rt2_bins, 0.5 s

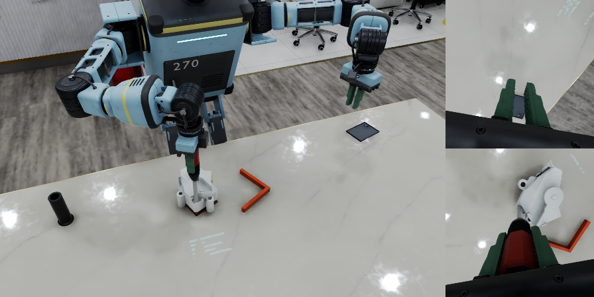R 530 -151 228, -1 0 -100, -86 52 1, 33. L 472 406 267, 1 -1 -100, -95 -31 0, 15. Camera 1219 -309 910, -70 25 -67, 34 94 0

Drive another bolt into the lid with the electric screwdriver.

0 128 128 125 128 128 128 208 128 128 128 128 128 128 221
